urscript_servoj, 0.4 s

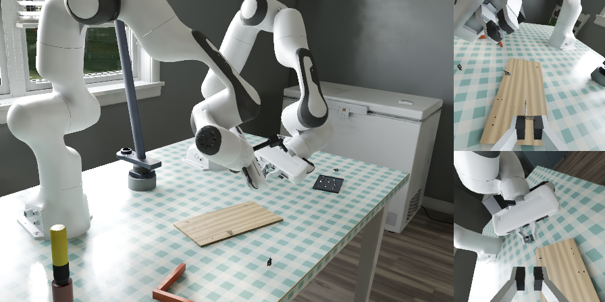R joints 4 11 29 137 95 48 -97, 452 16 200, -6 89 -46, 72 -28 -64, 10. L joints -23 20 36 141 65 60 39, 433 119 133, -31 -85 -43, -95 26 16, 10. Camera 1085 -1031 635, -55 78 -31, 81 59 5
servoj([0.0679, 0.1877, 0.5082, 2.3931, 1.6595, 0.8361, -1.6916]) # right
rq_move(223) # right
servoj([-0.4041, 0.3511, 0.6231, 2.4535, 1.1352, 1.0531, 0.6781]) # left
rq_move(224) # left

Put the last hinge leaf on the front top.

servoj([0.0705, 0.2099, 0.5103, 2.3816, 1.6790, 0.8435, -1.7262]) # right
servoj([-0.4135, 0.4448, 0.6282, 2.4007, 1.1981, 1.1931, 0.8594]) # left
rq_move(232) # left
